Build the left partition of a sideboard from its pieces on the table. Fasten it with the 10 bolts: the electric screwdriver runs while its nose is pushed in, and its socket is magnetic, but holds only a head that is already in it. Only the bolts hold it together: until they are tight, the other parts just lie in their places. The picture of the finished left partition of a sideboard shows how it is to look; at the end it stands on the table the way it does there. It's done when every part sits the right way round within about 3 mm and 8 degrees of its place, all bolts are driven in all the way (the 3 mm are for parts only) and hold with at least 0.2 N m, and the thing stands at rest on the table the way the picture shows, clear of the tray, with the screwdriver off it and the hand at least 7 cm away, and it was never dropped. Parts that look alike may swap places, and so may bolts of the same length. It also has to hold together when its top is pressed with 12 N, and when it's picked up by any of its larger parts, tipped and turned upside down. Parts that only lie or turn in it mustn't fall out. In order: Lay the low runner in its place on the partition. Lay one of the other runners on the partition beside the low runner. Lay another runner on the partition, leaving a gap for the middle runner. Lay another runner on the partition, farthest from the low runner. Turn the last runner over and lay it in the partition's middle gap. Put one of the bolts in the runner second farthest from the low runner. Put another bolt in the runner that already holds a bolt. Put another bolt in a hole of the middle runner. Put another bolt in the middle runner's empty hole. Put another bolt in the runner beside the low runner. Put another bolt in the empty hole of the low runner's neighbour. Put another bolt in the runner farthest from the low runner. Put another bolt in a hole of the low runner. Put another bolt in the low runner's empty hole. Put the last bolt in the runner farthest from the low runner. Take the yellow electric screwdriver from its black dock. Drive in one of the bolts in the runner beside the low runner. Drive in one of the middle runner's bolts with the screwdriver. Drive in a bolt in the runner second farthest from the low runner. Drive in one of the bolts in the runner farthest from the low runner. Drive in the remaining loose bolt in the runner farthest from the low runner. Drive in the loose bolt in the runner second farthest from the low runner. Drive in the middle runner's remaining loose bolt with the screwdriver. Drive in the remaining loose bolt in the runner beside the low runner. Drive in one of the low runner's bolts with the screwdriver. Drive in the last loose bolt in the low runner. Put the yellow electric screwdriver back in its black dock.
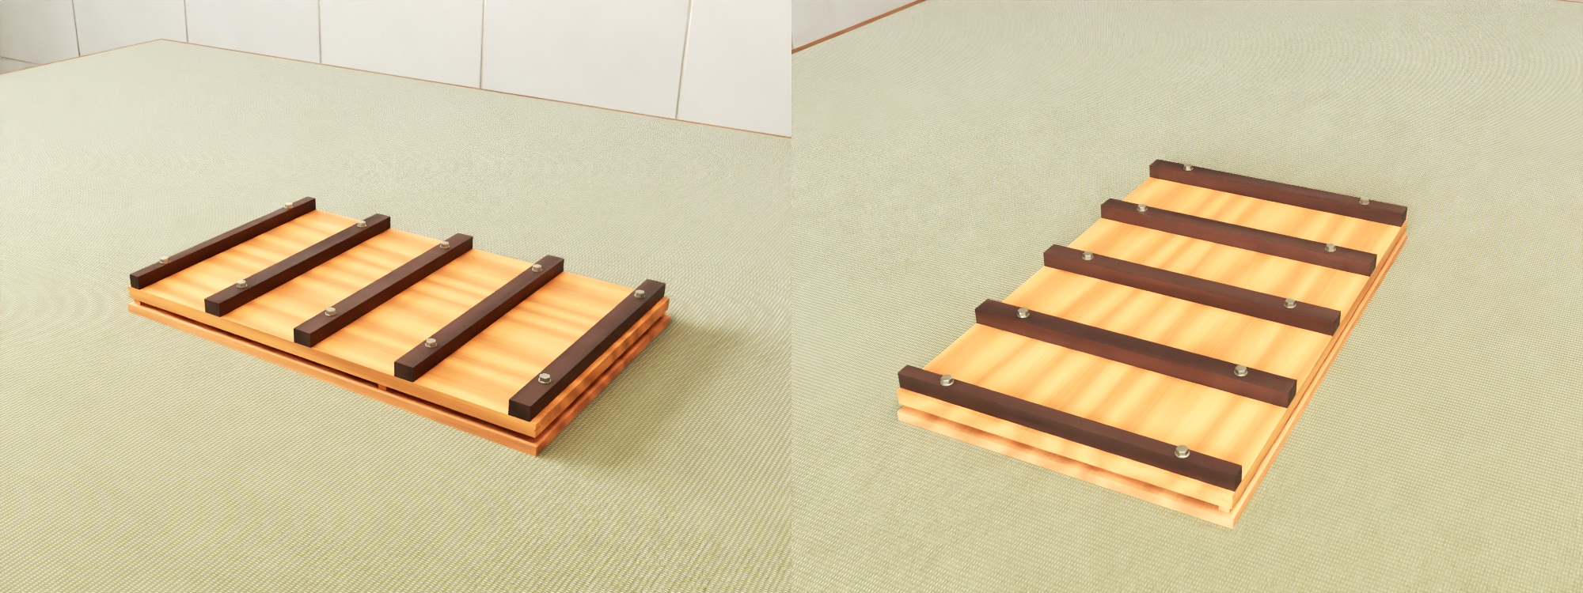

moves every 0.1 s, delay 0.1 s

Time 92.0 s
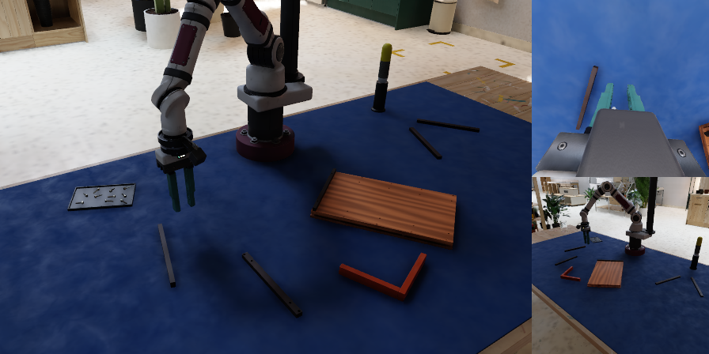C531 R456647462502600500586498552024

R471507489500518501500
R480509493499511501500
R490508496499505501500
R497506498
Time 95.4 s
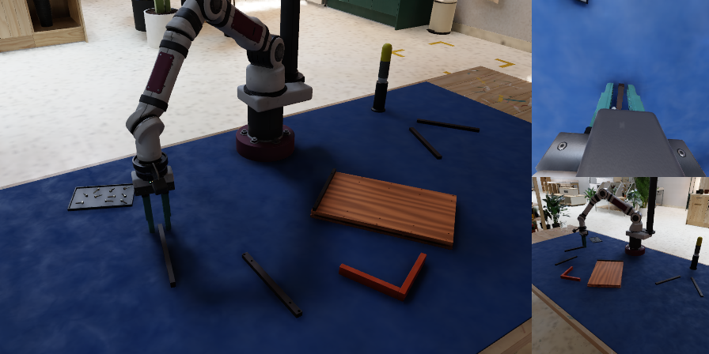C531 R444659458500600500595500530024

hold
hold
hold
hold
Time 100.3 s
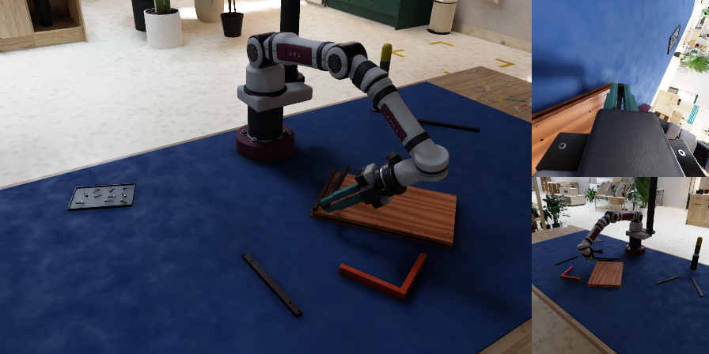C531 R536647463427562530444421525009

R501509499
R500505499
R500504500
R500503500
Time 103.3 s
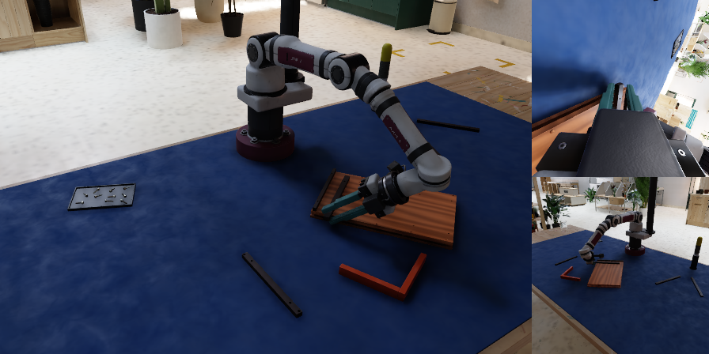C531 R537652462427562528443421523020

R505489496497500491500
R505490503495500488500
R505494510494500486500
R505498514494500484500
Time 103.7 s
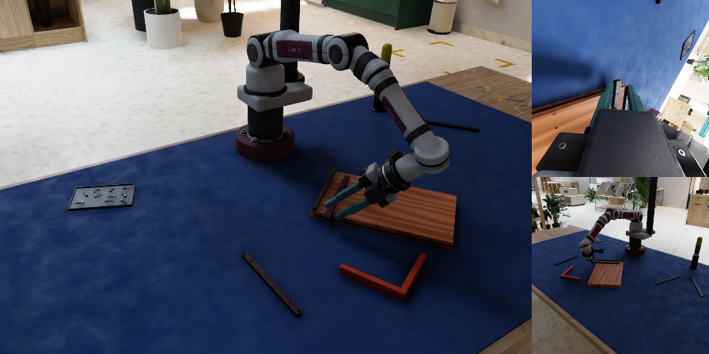C531 R539648462436573524433431527024

R505499516494500482500
R505499517493501481500
R505499516493501481500
R505499516494500481500
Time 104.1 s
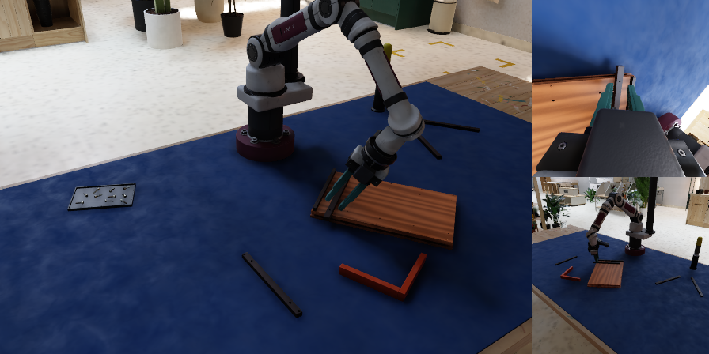C531 R541648469457589516417455533024

R505499516494500480500
R505499517493500481500
R505499518493500482500
R505500516495500484500
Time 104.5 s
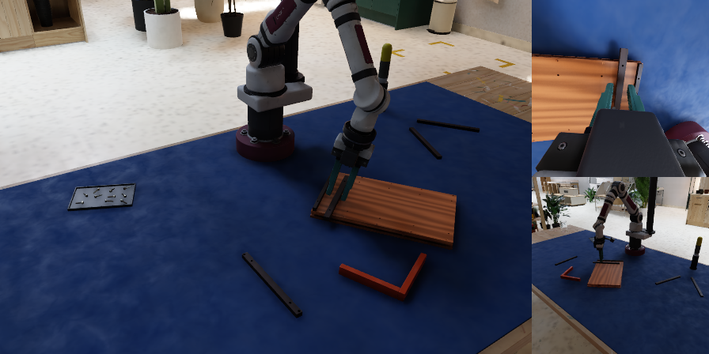C531 R543648477484599505408484537024

R504500514497500488500
R503500511498500493500
R502500508
hold
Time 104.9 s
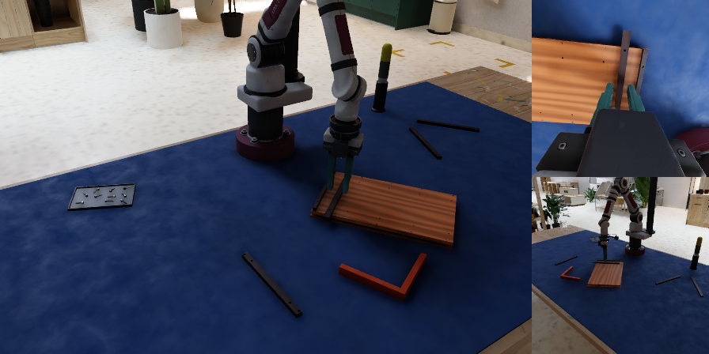C531 R545648482500600500407500537024

hold
hold
hold
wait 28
R500502501
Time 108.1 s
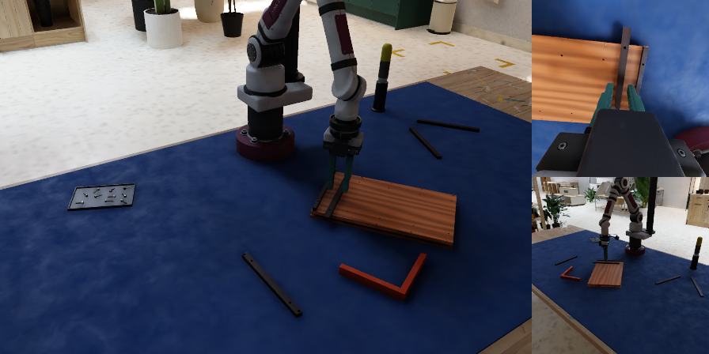C531 R545648483500600501407499537024

R500505501500501500500
R500509500500502500500
R500511500
R500510500500501500500
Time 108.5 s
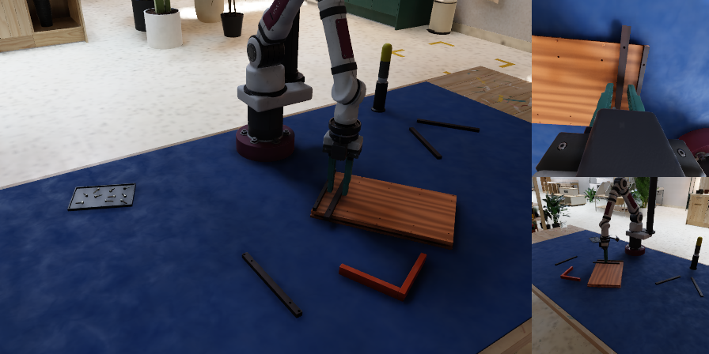C531 R545651483500600501408499539024

R500508500
R500506499
hold
R500501500
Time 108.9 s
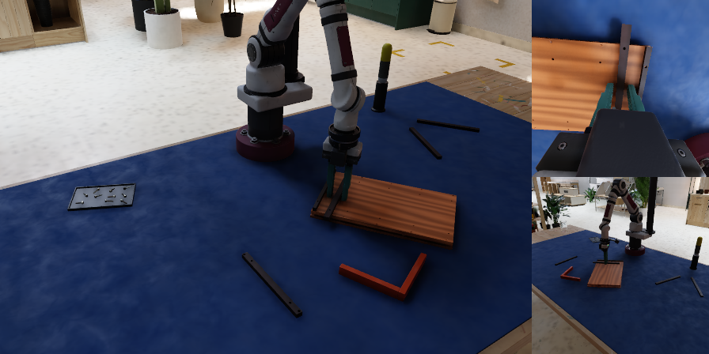C531 R545654483500600501408499539024

R500500501500500499476
hold
hold
hold
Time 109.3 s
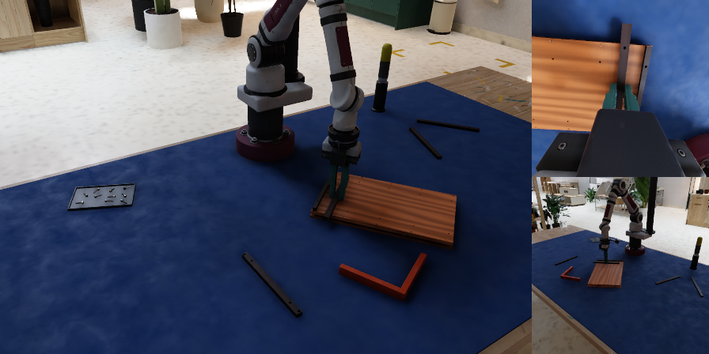C531 R545654483500600501408500539012

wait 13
R501499500
R502495500
R505492501
R514492503500499501500
R521495505500498501500
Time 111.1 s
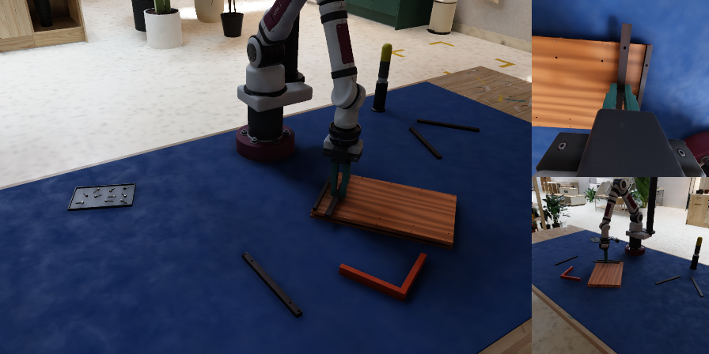C531 R546652483500600501408500539012

R521499506
R517502504500499499500
R509503502
R504503501
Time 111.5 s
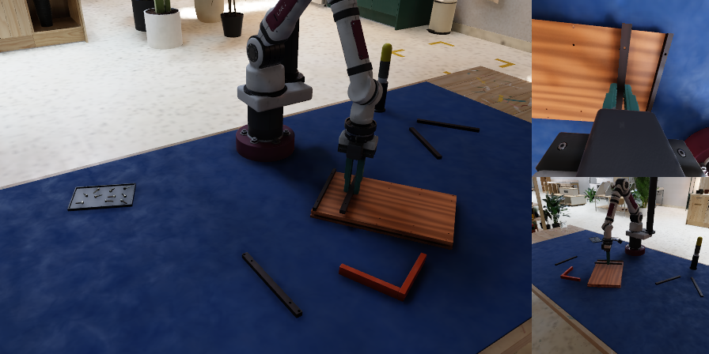C531 R554651485499600500407499537012

hold
hold
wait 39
R500501500
R500503499
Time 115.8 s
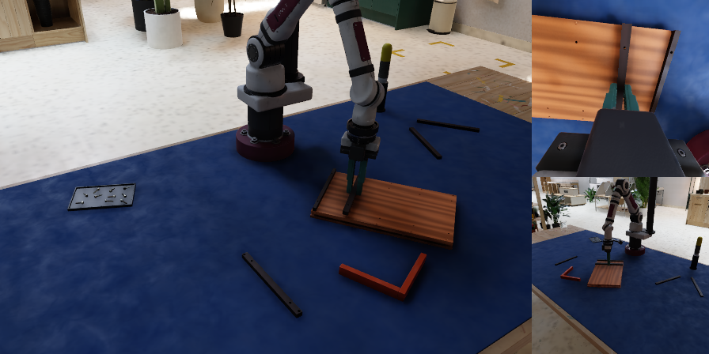C531 R555652486500600500407500537012

R500503499
R500503500
hold
R500502500
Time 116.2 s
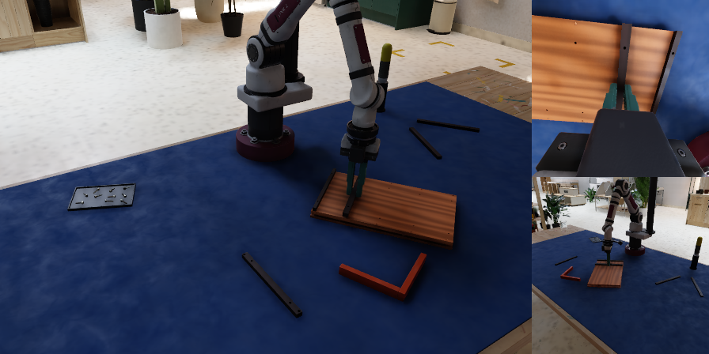C531 R555653485500600500407500537012

R500502500
hold
R500501500
hold
hold
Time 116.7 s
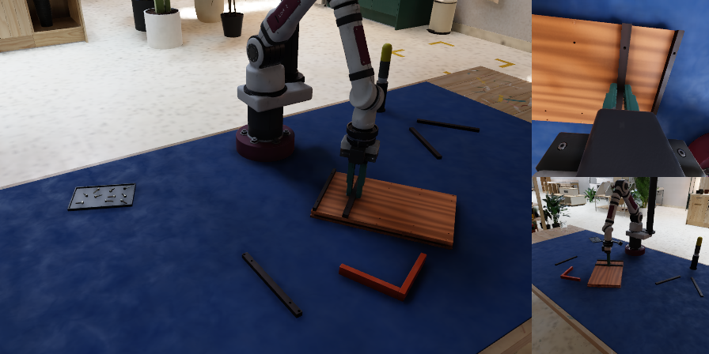C531 R555654485500600501407500537012

hold
R500501500
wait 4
R500501500499500500514
R500500500499500500511
hold
hold
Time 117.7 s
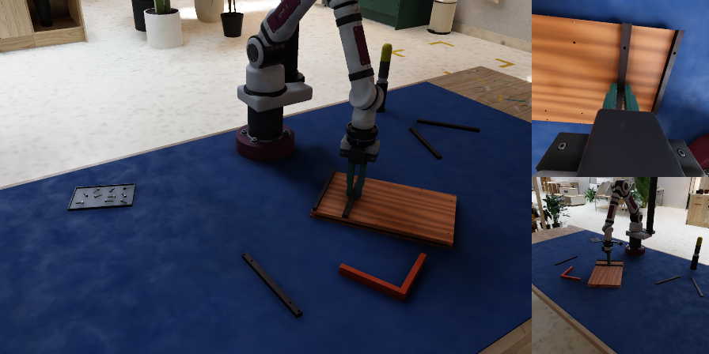C531 R555654486500600500407500537014

R500500500500500500500
hold
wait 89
R500496500
R501489501500500500504
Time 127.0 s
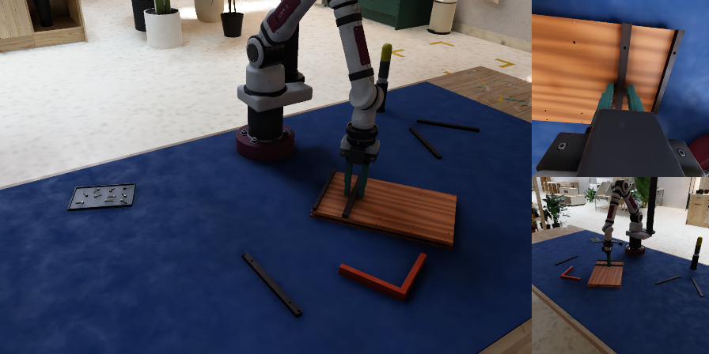C531 R555654486500600500407500537023

R510484507500499500500
R521483516500497500500
R530487525500495500497
R536494532501494500500
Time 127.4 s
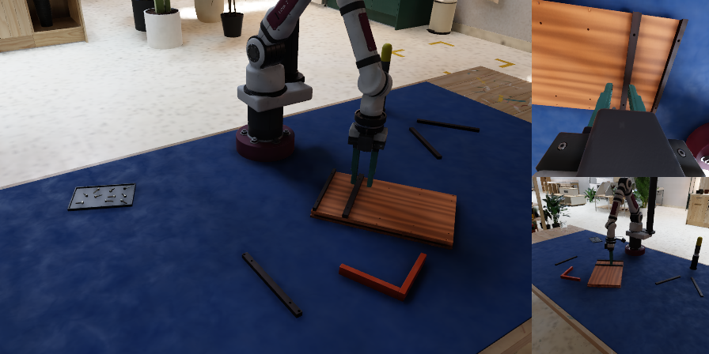C531 R561647490500600500406500535027

R537499537501493500500
R534500541501492500500
R531500543501491499500
R528501545501491499500
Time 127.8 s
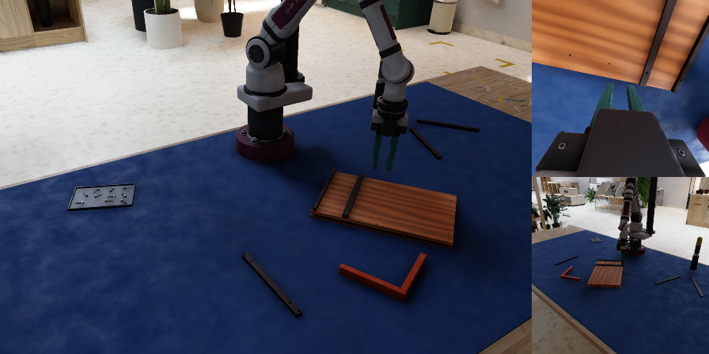C531 R576646506499600499403499524024

R525501547501491499500
R522501548502491499500
R522501547502491499500
R523500547502491499500
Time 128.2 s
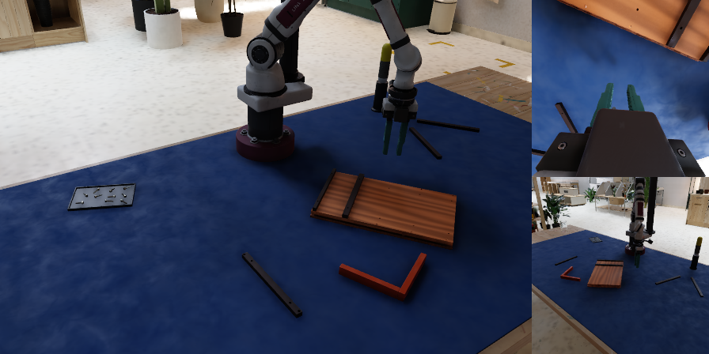C531 R587647527499600499401499511024

R527500545501491499500
R532500542501491500500
R536500538502492500500
R539500535502493499500
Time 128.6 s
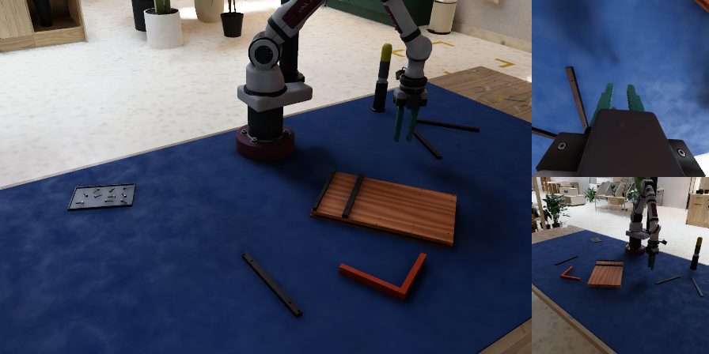C531 R599646545499600499400499497024

R539501533501493499500
R538502531501493499500
R532505526501495499500
R524509519501497499500
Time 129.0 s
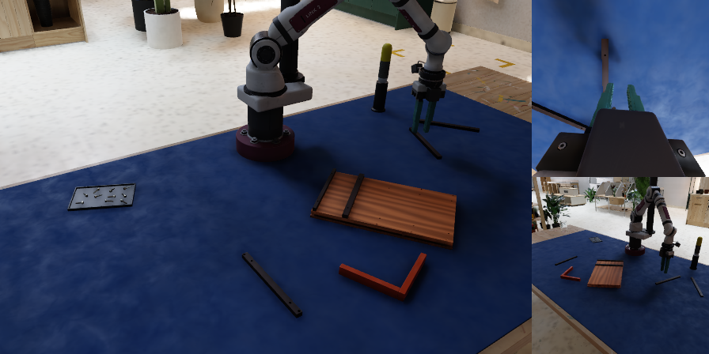C531 R616647559499600499401499487024

R514510511501498499500
R507508505
R502505502
hold
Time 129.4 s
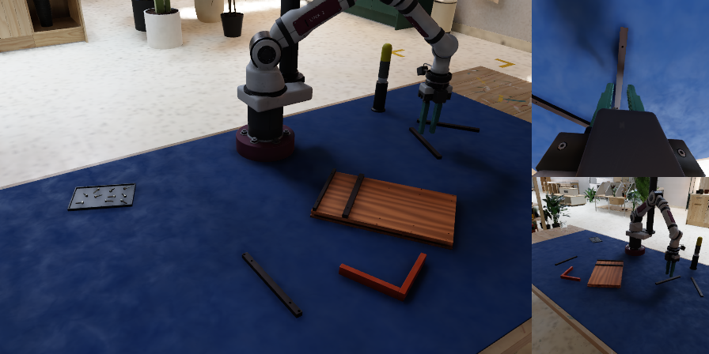C531 R621650563499600500401499485024

hold
hold
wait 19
R500501500
R501505499
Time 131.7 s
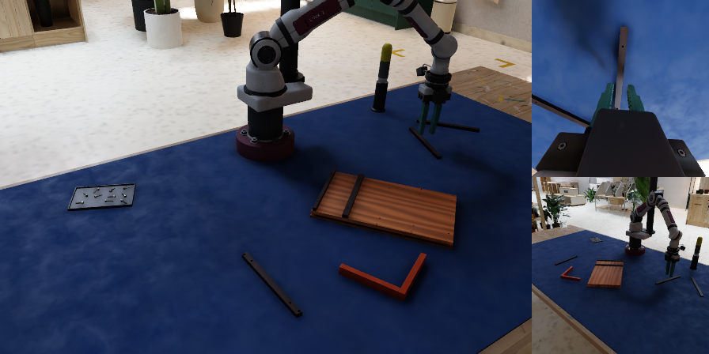C531 R621651563499600500401499485024

R501509499
R500513500
R501515500500499499500
R501513500
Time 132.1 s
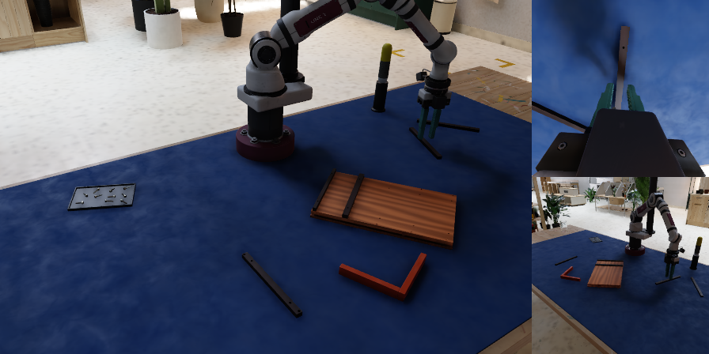C531 R621655563499600500401499485024

R500509500
R500505500
R500503500
hold
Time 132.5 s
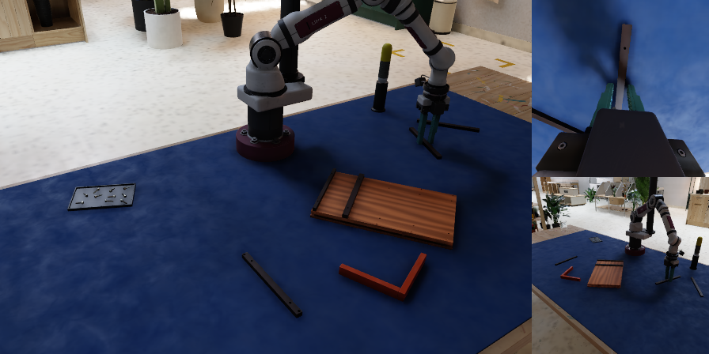C531 R621659563500600500401500484024

hold
R500500500500500500476
hold
hold
hold
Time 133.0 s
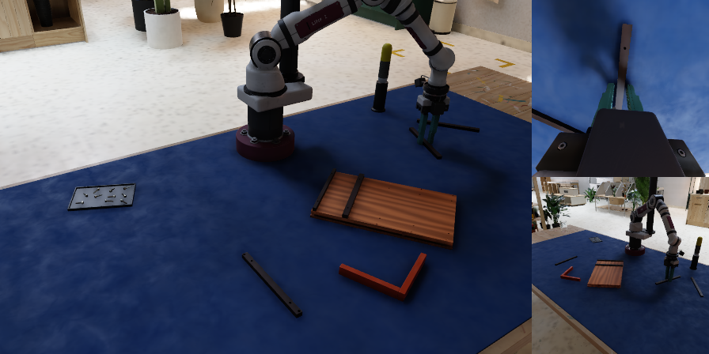C531 R621659563500600500401500484014

hold
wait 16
R500495500
R500489499
R497481493500502500500
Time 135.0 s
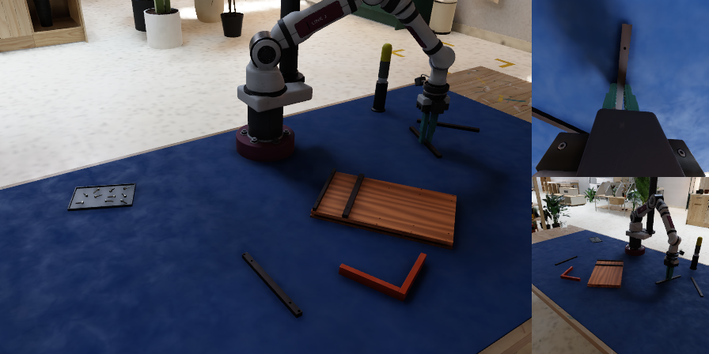C531 R621657563500600500401500484012

R494474484500504501500
R490477471500505501500
R486486460500506501500
R484494454499507501500
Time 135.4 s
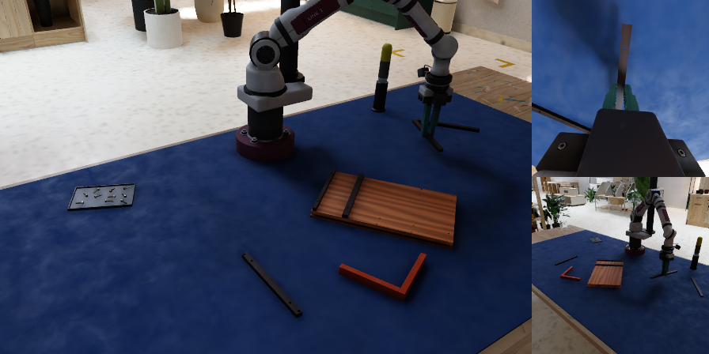C531 R618648553500600501400501490012

R483497451499508501500
R482498451499508500500
R483498451499509500500
R483498451499509501500
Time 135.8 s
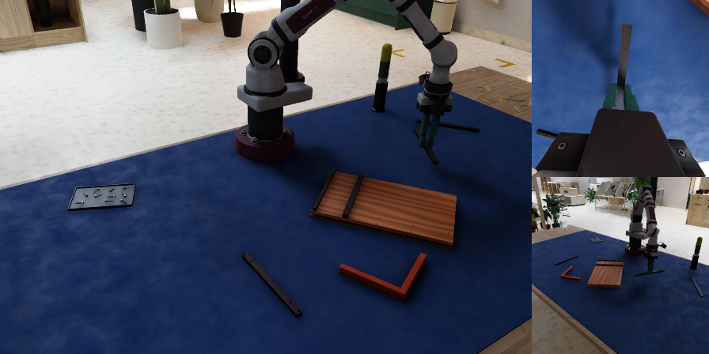C531 R611647533501600501400501502012

R483498451499509501500
R483499451499509501500
R483500451499510501500
R483499452499509500500
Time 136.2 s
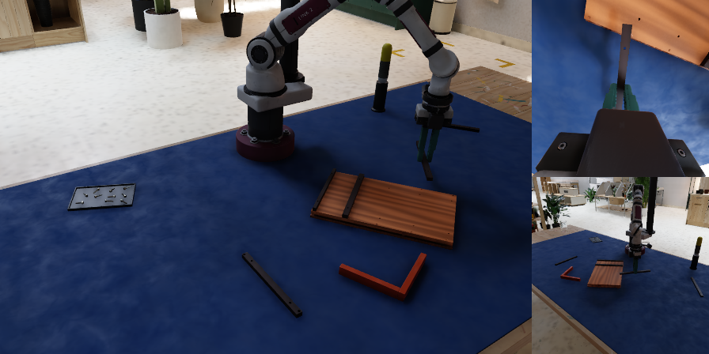C531 R603646511500600501401500516012

R483498452499509500500
R483498452499508501500
R483498452498508501500
R484500453498508500500
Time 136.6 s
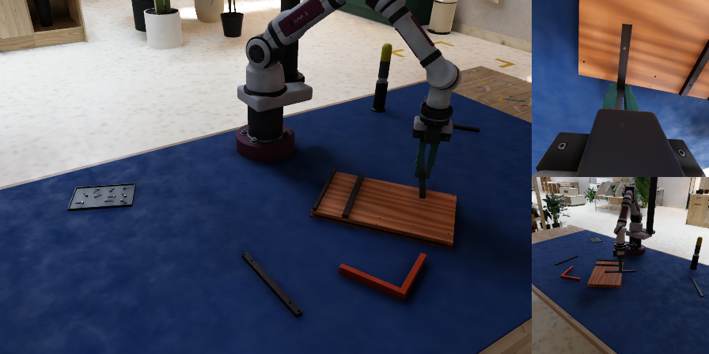C531 R596645491500600501404499528012

R485503455499506500500
R488510465499505500500
R493517478
R497516488499502500500
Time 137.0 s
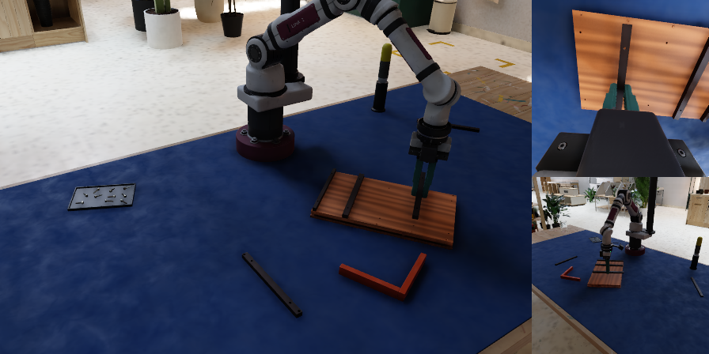C531 R590648474500600501407500536012

R499511496
R500506499
hold
hold
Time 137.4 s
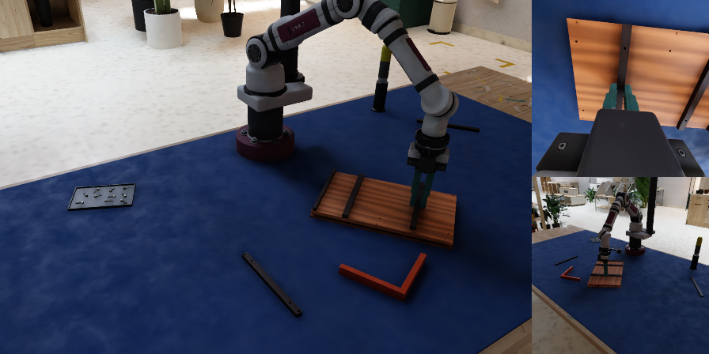C531 R590652473500600500407500538012

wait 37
R500501499
R499502498
R499503499
R500503500
R500503500
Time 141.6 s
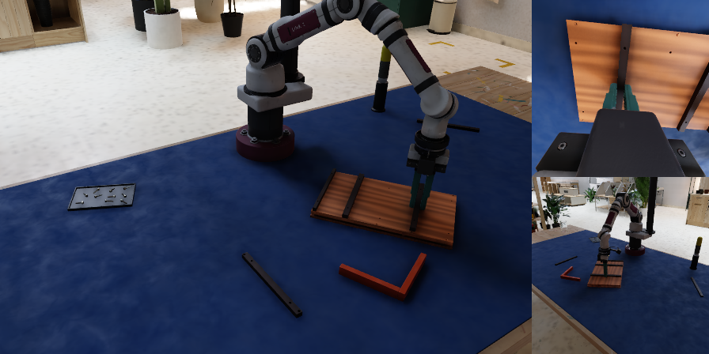C531 R590653472500600500407500538012

R500503500
R500502500
R500502500
hold
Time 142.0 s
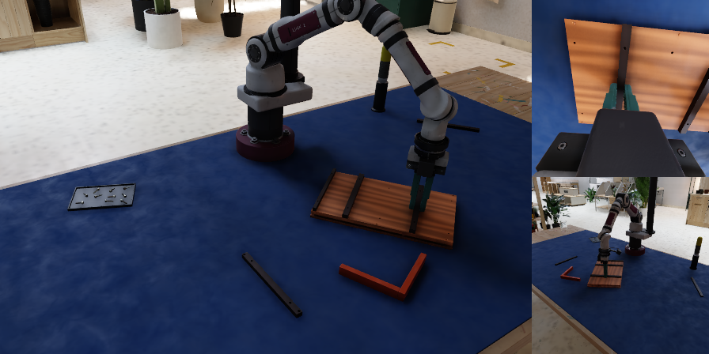C531 R590654472500600500407500538012

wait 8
R500501500500500500514
R500500500500500500511
hold
hold
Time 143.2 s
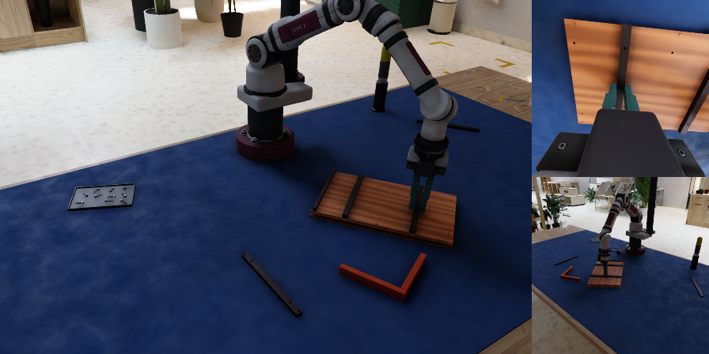C531 R590654472500600500407500537020

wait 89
R500499500
R500493500
R502487504500499500500
R508484516500495500500
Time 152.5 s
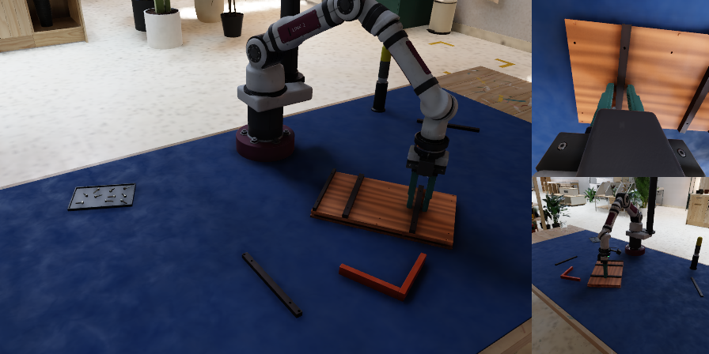C531 R590653472500600500407500538023

R514485529499491501504
R518491539499488501500
R521496544500487500500
R522499546500485500497
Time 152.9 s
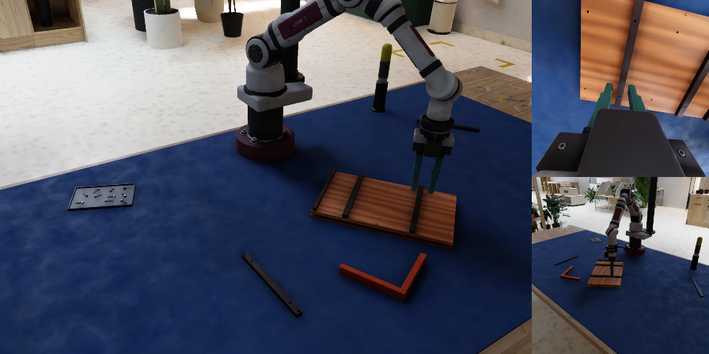C531 R595647483499600498403500526027

R522500546499484500500
R523500547499483500507
R523500547500482500500
R522500547500481500500
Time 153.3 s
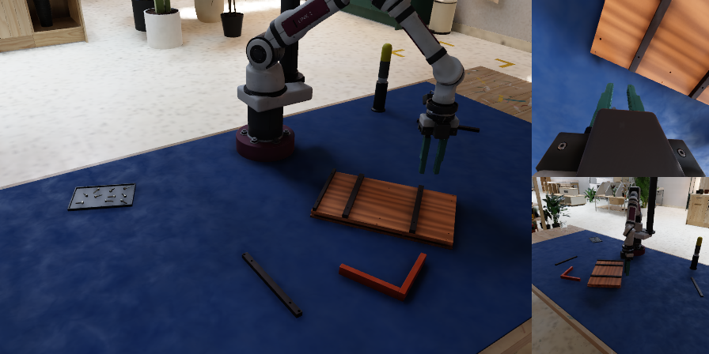C531 R605647503500600496400500503024

R522500547499480500500
R522500546499480499500
R522501546500480499500
R523501547500480499500
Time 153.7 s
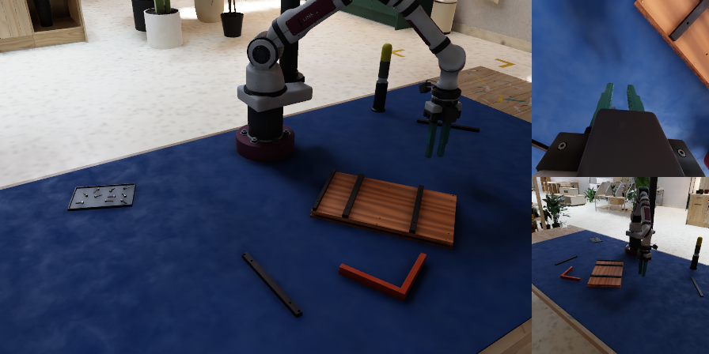C531 R614646523501600493403499474024

R523501547499479499500
R523500546499479499500
R523500546500480498500
R523500547500480498500
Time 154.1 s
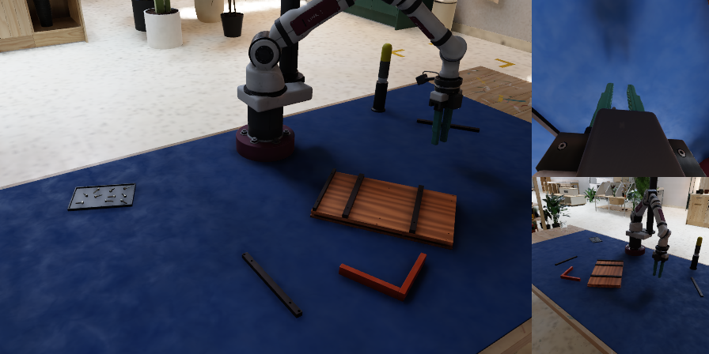C531 R624647543504600492416499446024

R523500547500481498500
R523501546500482498500
R523501546500482498500
R523501546500483498500
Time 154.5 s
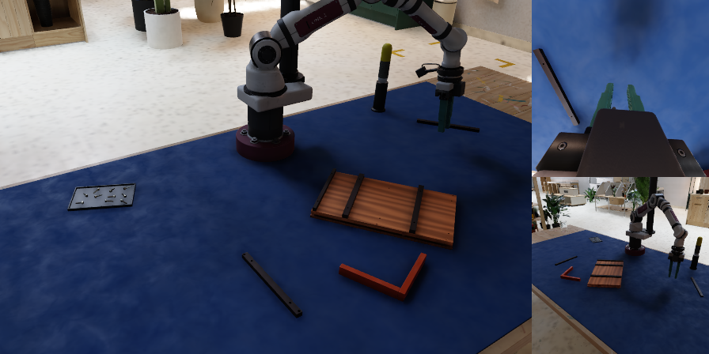C531 R634647563508599492434499425024

R523501546500485498500
R522501544500486499500
R520502539501488499500
R515506530501491498500
